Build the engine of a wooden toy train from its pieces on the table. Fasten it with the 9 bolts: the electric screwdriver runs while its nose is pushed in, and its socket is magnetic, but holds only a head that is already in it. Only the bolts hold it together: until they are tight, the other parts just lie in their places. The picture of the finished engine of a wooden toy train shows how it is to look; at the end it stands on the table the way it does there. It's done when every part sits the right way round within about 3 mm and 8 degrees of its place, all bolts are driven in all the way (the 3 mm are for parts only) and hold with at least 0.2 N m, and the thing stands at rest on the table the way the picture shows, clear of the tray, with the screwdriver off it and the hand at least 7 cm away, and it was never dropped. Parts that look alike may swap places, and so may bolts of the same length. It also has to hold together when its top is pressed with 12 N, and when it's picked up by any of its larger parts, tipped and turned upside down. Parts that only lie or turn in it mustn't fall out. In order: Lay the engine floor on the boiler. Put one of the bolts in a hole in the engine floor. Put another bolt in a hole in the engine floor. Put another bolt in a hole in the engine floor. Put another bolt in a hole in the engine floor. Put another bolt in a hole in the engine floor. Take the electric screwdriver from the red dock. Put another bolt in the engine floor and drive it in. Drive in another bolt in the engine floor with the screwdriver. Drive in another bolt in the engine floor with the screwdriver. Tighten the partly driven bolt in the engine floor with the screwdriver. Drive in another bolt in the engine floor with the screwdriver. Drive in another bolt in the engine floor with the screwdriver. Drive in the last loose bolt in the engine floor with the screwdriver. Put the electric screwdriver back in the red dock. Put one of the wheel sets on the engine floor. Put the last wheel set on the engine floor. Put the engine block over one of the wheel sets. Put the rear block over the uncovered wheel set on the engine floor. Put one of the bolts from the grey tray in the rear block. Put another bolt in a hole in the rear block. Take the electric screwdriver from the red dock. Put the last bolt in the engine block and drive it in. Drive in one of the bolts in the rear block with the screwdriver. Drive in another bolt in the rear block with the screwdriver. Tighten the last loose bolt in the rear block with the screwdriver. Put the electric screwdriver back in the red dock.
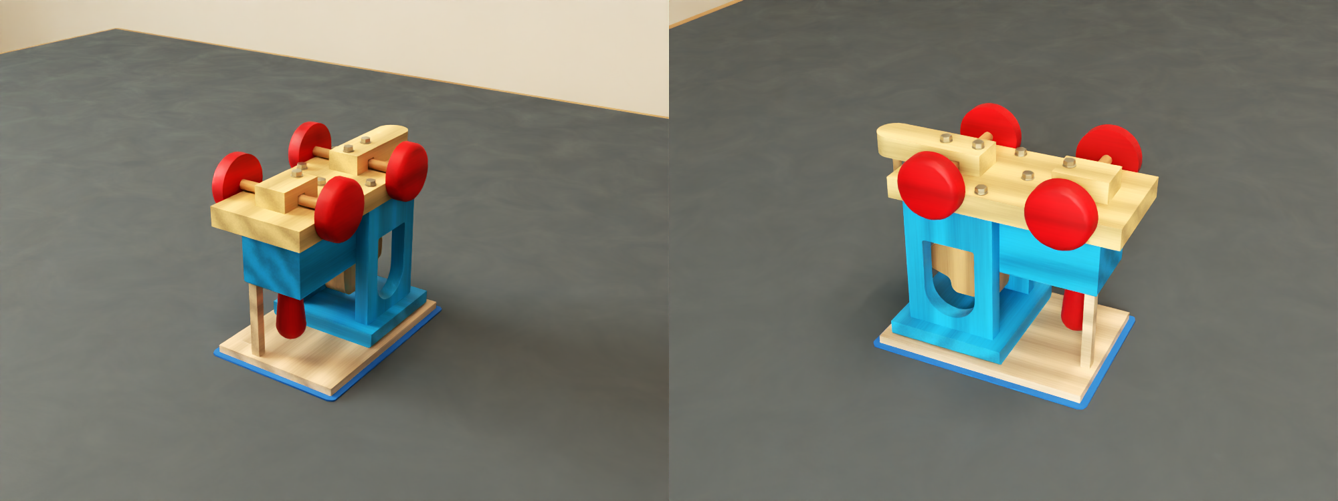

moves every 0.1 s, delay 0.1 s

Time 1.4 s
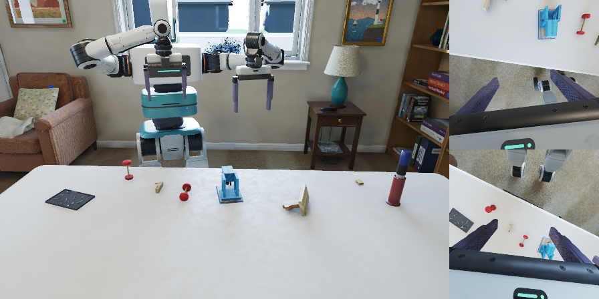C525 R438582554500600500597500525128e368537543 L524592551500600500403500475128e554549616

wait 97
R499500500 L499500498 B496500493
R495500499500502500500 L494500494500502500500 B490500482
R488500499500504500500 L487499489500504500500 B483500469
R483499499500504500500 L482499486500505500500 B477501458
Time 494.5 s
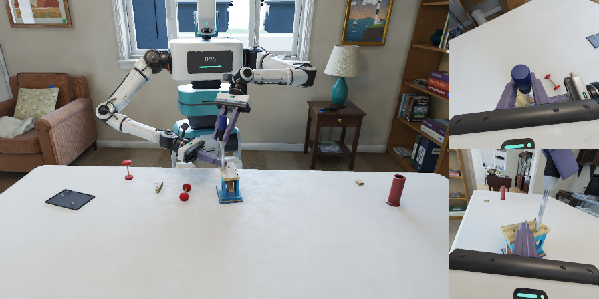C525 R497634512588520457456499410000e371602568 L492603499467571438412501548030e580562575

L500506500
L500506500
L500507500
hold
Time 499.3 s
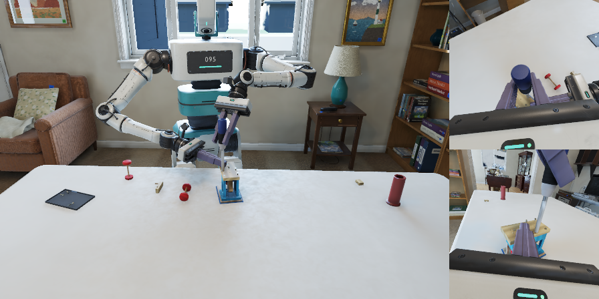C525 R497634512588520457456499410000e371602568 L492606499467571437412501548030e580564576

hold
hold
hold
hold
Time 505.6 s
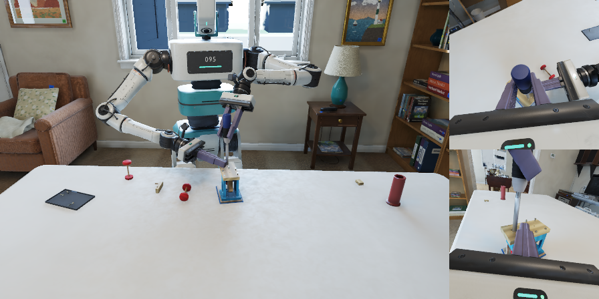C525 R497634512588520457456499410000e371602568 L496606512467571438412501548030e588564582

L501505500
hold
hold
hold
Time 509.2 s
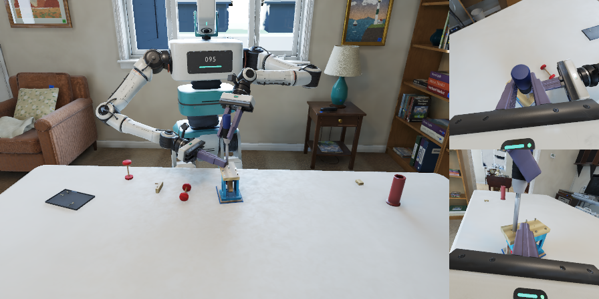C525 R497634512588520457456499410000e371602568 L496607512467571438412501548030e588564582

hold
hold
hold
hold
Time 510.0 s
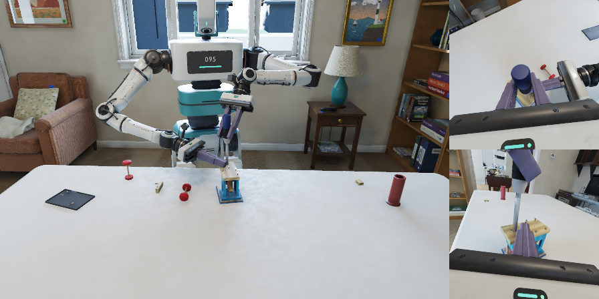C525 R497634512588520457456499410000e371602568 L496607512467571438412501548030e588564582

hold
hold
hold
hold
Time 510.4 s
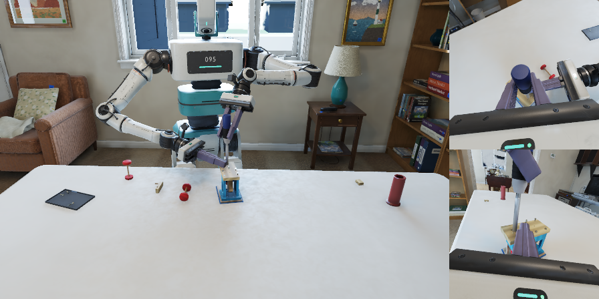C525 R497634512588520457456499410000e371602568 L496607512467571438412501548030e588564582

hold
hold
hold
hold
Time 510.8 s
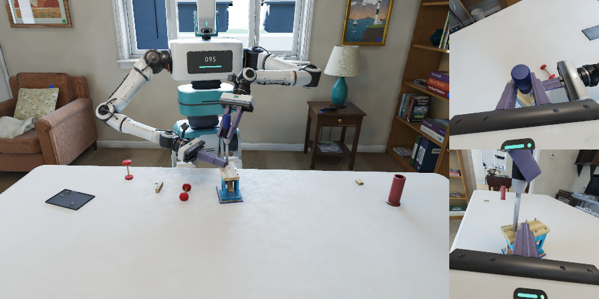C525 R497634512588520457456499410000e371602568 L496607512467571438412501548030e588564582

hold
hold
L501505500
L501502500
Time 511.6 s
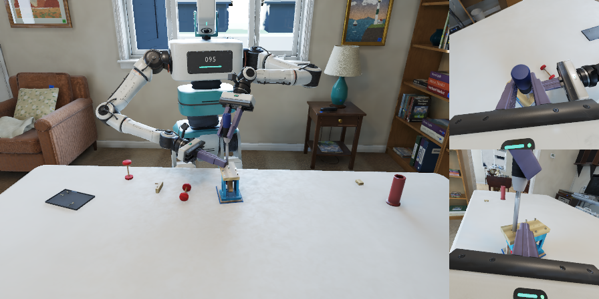C525 R498634512588520457456499410000e371602568 L496606512467571438412501548030e588563582

L500476499
L501476494
L502483487
L503494479
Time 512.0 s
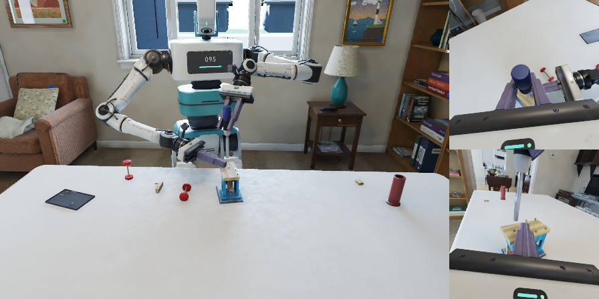C525 R497634512588520457456499410000e371602568 L496596510467571438412501548030e587558580

L504505479
L503516488
L501520495
L500516499
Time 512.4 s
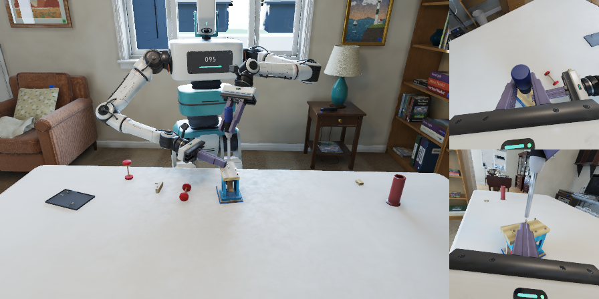C525 R497634512588520457456499410000e371602568 L497600504467571438412501548030e586561580

L500509500
L500505500
L500503500
L500503500
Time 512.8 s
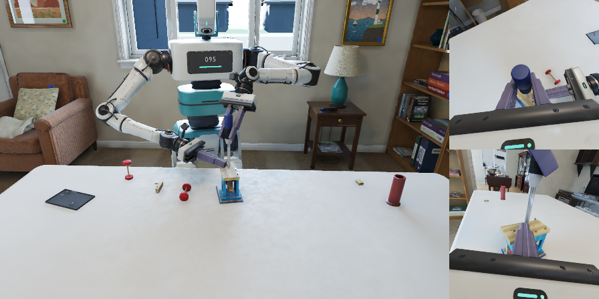C525 R497634512588520457456499410000e371602568 L497604503467571438412501548030e586562580

L500504500
L500506500
L500507500
L500507500
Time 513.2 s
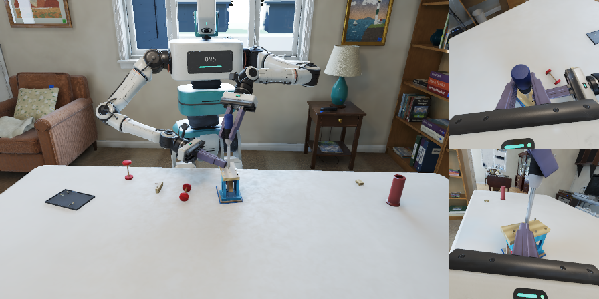C525 R497634512588520457456499410000e371602568 L497604503467571438412501548030e586562580

L500507500
L501507500
L501507500
hold
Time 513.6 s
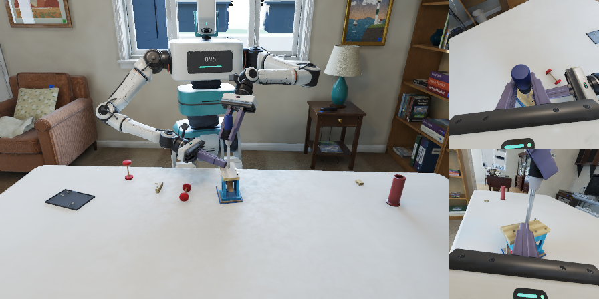C525 R497634512588520457456499410000e371602568 L497605503467571438412501548030e586563580

hold
hold
hold
hold
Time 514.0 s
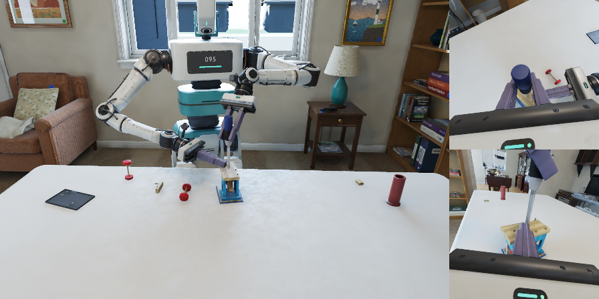C525 R497634512588520457456499410000e371602568 L497605503467571438412501548030e586563580

hold
hold
hold
hold
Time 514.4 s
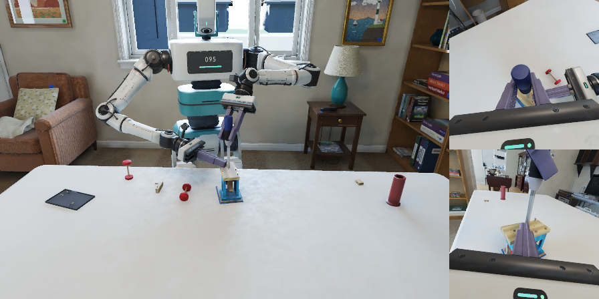C525 R497634512588520457456499410000e371602568 L497605503467571438412501548030e586563580

hold
L501506500
hold
hold
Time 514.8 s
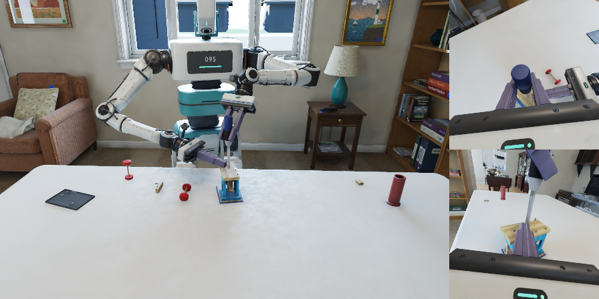C525 R497634512588520457456499410000e371602568 L497605503467571438412501548030e586563580

hold
hold
L501506500
hold
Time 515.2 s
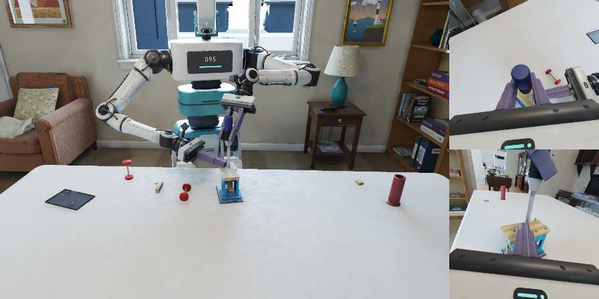C525 R497634512588520457456499410000e371602568 L497605503467571438412501548030e586563580

hold
hold
hold
L501506500
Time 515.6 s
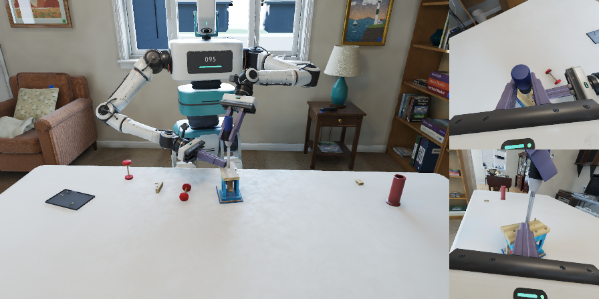C525 R497634512588520457456499410000e371602568 L497605503467571438412501548030e586563580

hold
L501506499
L501506499
hold
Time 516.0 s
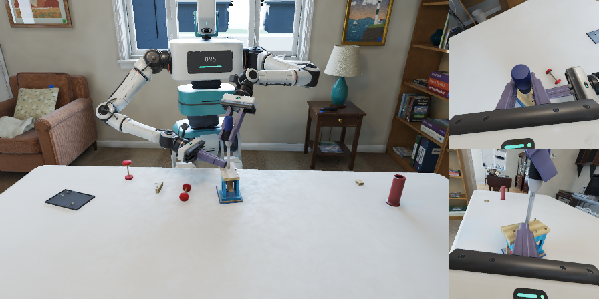C525 R497634512588520457456499410000e371602568 L497606503467571438412501548030e586563580

L500506500
hold
L501507500
hold
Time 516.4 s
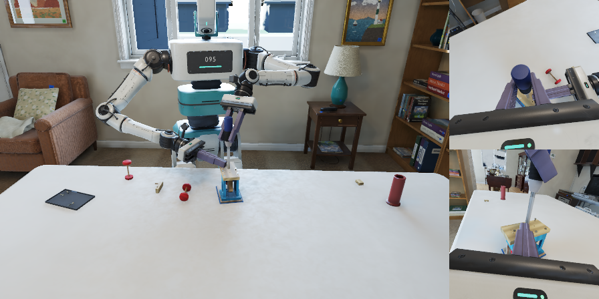C525 R497634512588520457456499410000e371602568 L497606503467571438412501548030e586563580

hold
L501507500
hold
hold
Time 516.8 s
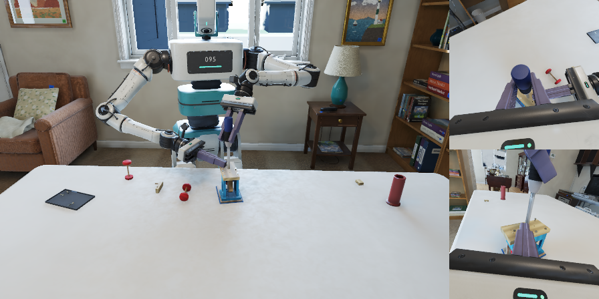C525 R497634512588520457456499410000e371602568 L497606503467571438412501548030e586564580

hold
L501507500
hold
hold
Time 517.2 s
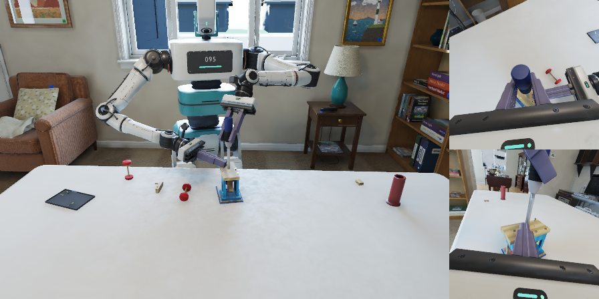C525 R497634512588520457456499410000e371602568 L497606503467571438412501548030e586564580

hold
hold
hold
hold
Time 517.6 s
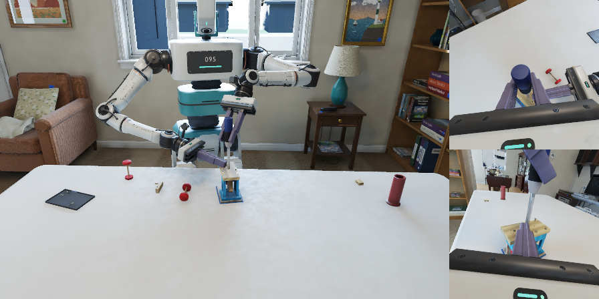C525 R497634512588520457456499410000e371602568 L497606503467571438412501547030e586564580

hold
hold
hold
hold
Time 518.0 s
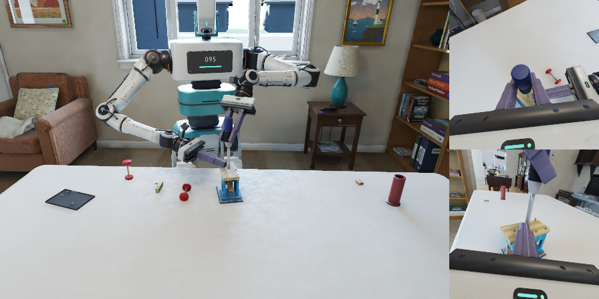C525 R497634512588520457456499410000e371602568 L497606503467571438412501548030e586564580

hold
hold
hold
hold
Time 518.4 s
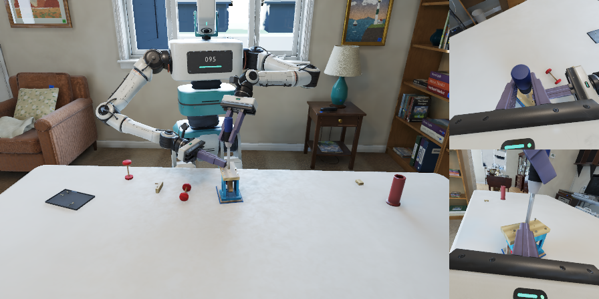C525 R497634512588520457456499410000e371602568 L497606503467571438412501548030e586564580

hold
hold
hold
hold
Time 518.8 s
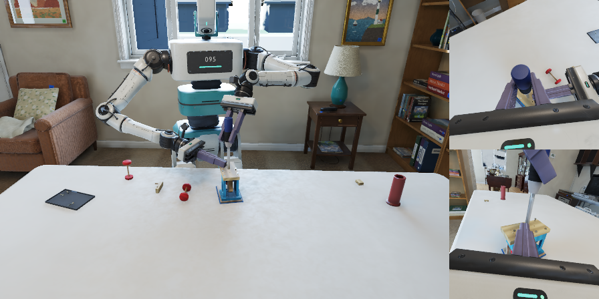C525 R497634512588520457456499410000e371602568 L497606503467571438412501548030e586564580

hold
hold
hold
hold
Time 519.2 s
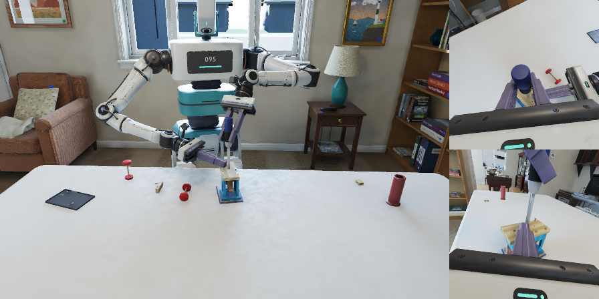C525 R497634512588520457456499410000e371602568 L497606503467571438412501548030e586564580

hold
hold
hold
hold
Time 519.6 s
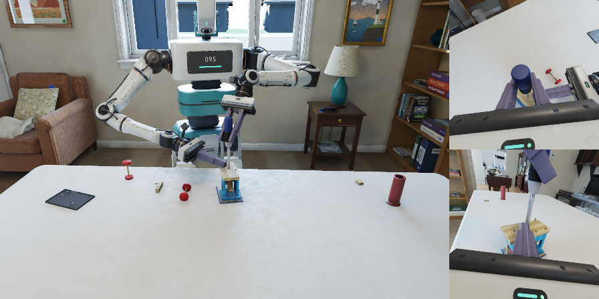C525 R497634512588520457456499410000e371602568 L497606503467571438412501548030e586564580

hold
hold
hold
hold
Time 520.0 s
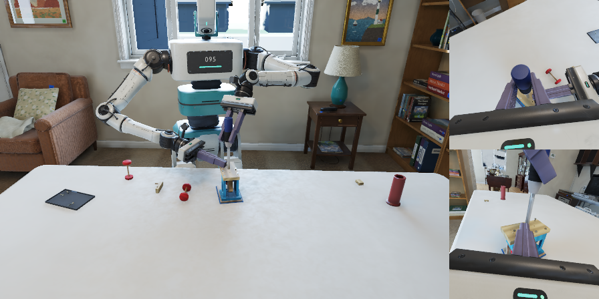C525 R497634512588520457456499410000e371602568 L497606503467571438412501548030e586564580

hold
hold
L501504500
L501501500
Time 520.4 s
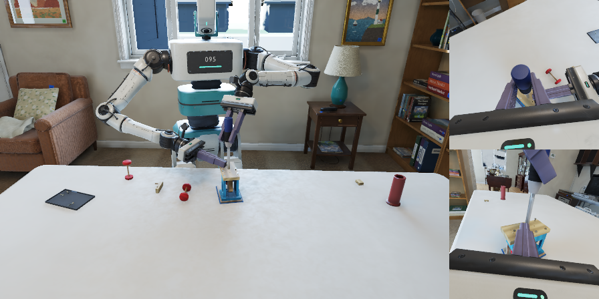C525 R497634512588520457456499410000e371602568 L497606503467571438412501548030e586564580

L501497500
L501494500
L502487499
L505481498
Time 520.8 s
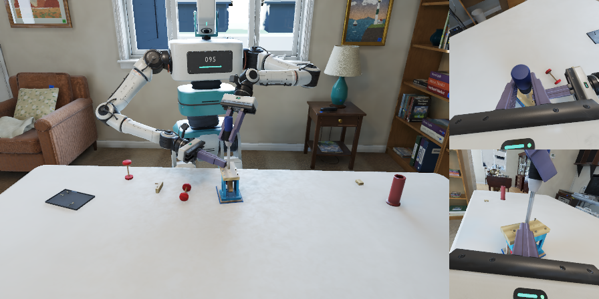C525 R498634512588520457456499410000e371602568 L497605503467571438412501548030e586562580

L512488495
L519498492
L515505494
L506508498
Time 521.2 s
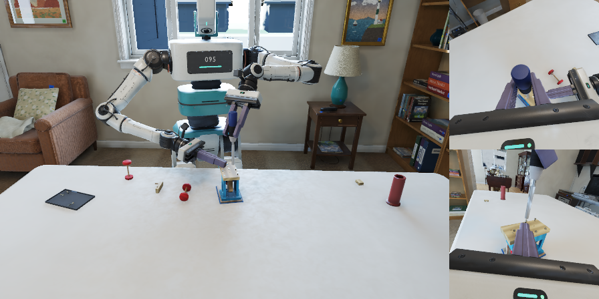C525 R498634512588520457456499410000e371602568 L503601501467571438412501548030e589560583

L501507499
L500505500
L500503500
L501503500
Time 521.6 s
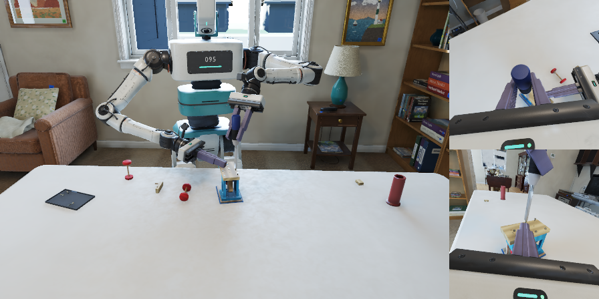C525 R497634512588520457456499410000e371602568 L504603500467571438412501548030e589562583

L501505500
L501506500
L501506500
L500506500
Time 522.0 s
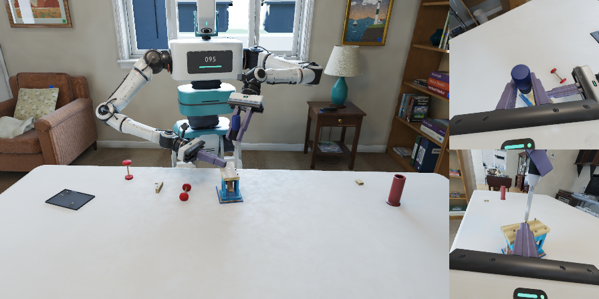C525 R497634512588520457456499410000e371602568 L504604500467571438412501548030e589562583

L500507500
L501506500
L501506500
hold
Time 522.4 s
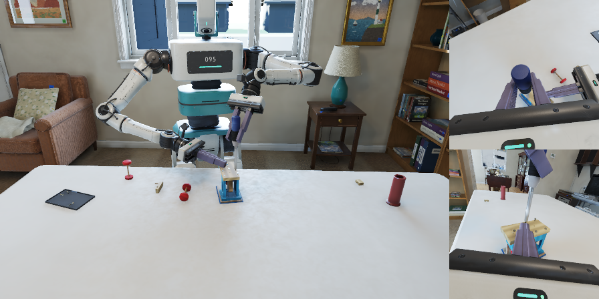C525 R497634512588520457456499410000e371602568 L504605500467571438412501548030e589562583

hold
hold
hold
hold
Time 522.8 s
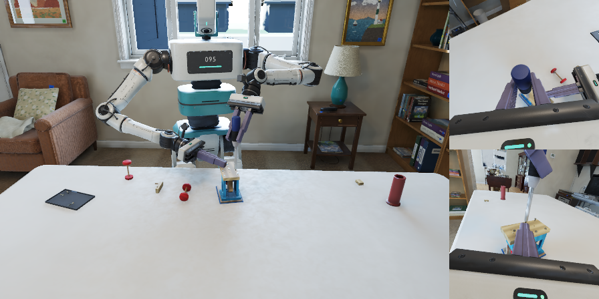C525 R497634512588520457456499410000e371602568 L504605500467571438412501548030e589562583

hold
hold
L500506500
hold
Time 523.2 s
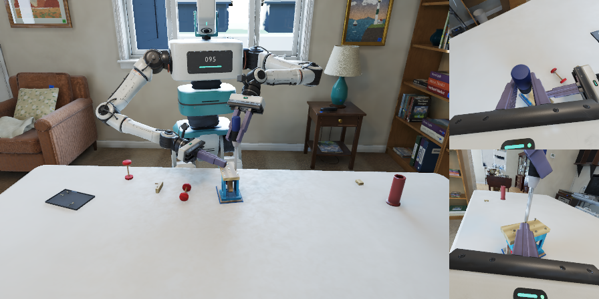C525 R497634512588520457456499410000e371602568 L504605500467571438412501548030e589562583

L501506500
L501506500
hold
hold
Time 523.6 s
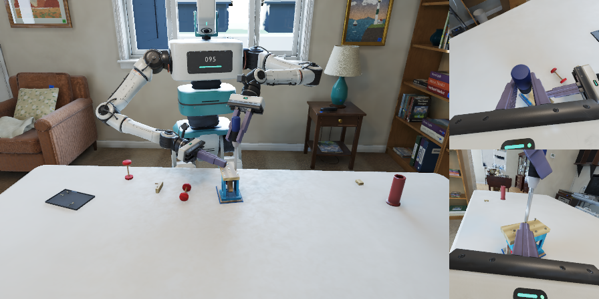C525 R497634512588520457456499410000e371602568 L504605500467571438412501548030e589563583

L500506500
hold
hold
L501506500
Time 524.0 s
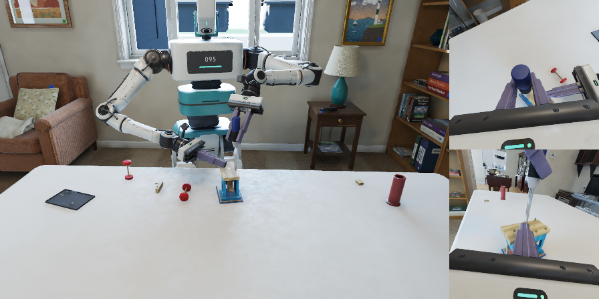C525 R497634512588520457456499410000e371602568 L504605500467571438412501548030e589563583

hold
L501507500
hold
hold
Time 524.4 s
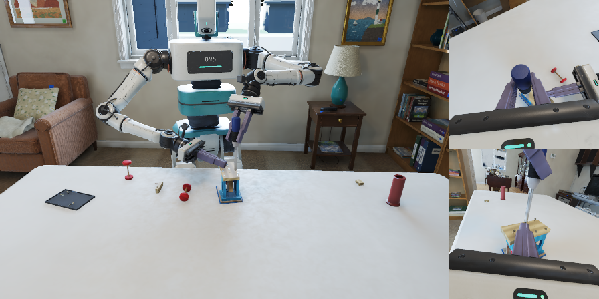C525 R497634512588520457456499410000e371602568 L504605500467571438412501548030e589563583

hold
hold
hold
L501507500
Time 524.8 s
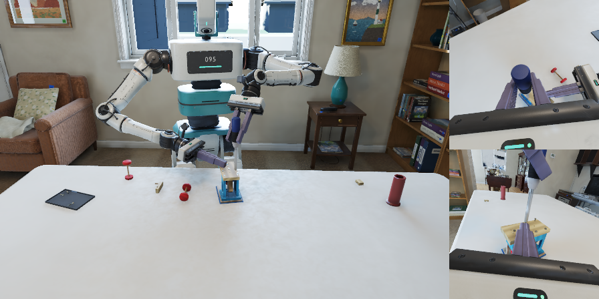C525 R497634512588520457456499410000e371602568 L504606500467571438412501548030e589563583

hold
hold
hold
hold
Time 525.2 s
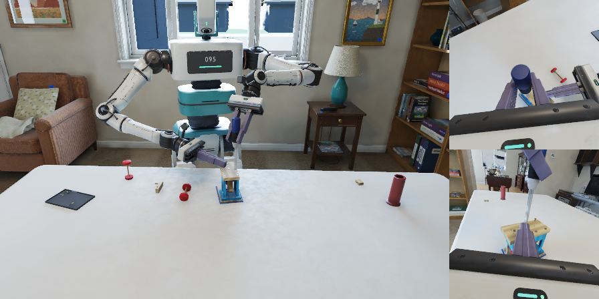C525 R497634512588520457456499410000e371602568 L504606500467571438412501548030e589563583

L500507500
hold
L501507500
L501507500
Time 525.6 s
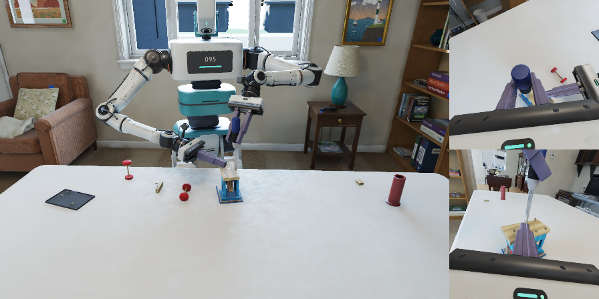C525 R497634512588520457456499410000e371602568 L504606500467571438412501548030e589563583

hold
L501507500
hold
L500507500
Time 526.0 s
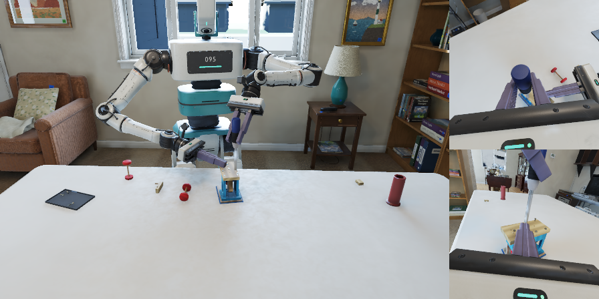C525 R497634512588520457456499410000e371602568 L504606500467571438412501548030e589563583

hold
hold
hold
hold
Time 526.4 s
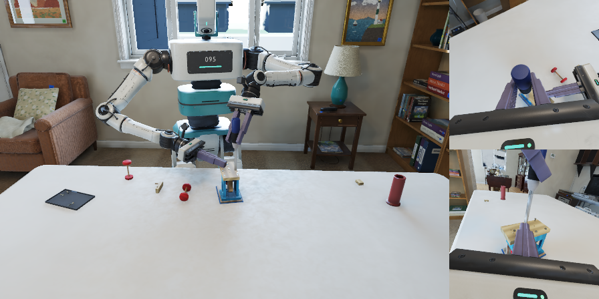C525 R497634512588520457456499410000e371602568 L504606500467571438412501548030e589563583

hold
hold
hold
hold
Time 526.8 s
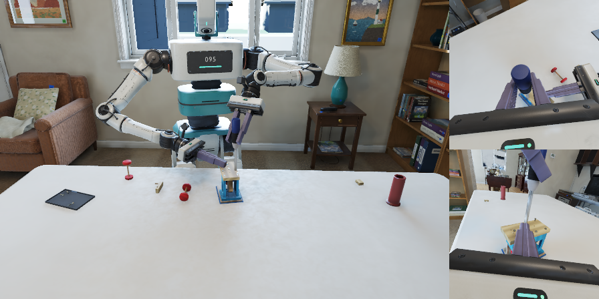C525 R497634512588520457456499410000e371602568 L504606500467571438412501547030e589563583

hold
hold
L501506500
hold
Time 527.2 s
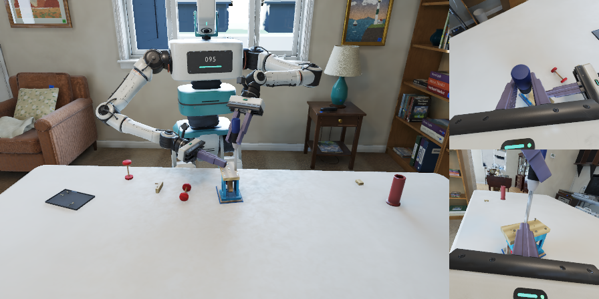C525 R497634512588520457456499410000e371602568 L504606500467571438412501548030e589563583

hold
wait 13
L500505500
L500503500
L500499500
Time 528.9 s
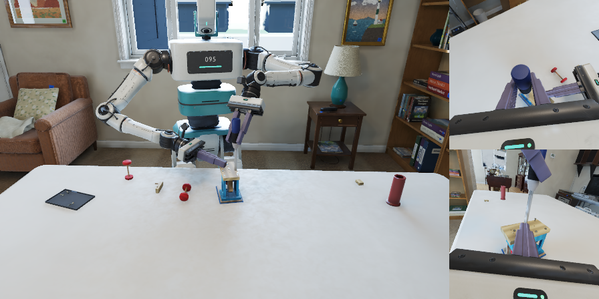C525 R497634512588520457456499410000e371602568 L504606500467571438412501548030e589563583

L500496500
L500491500
L500484500
L501484494
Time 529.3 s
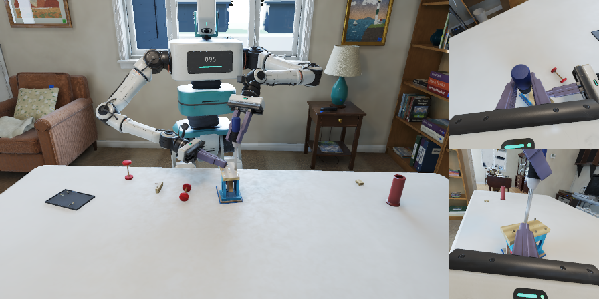C525 R498634512588520457456499410000e371602568 L504603500467571438412501548030e589561583

L502490485
L504497480
L504503480
L502507487
